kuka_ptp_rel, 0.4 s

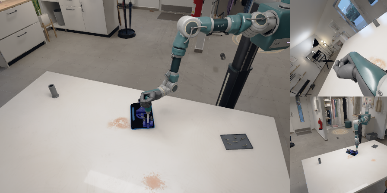R joints 48 98 -125 84 147 69 81, 229 -772 227, 91 -41 -9, -41 -91 1, 0, tips 35 65 102, 20 39 66, 5 36 69, -9 30 67, -21 28 66. Torso joints 785. Base. Camera 874 -910 886, -73 16 -66, 21 98 0

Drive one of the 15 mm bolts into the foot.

PTP_REL {A1 0.23, A2 0.05, A3 0.53, A4 0.16, A5 0.11, A6 -0.62, A7 -0.20}
SET_thumb({thumb_x -1.0, thumb_y 0.1, thumb_z 0.3})
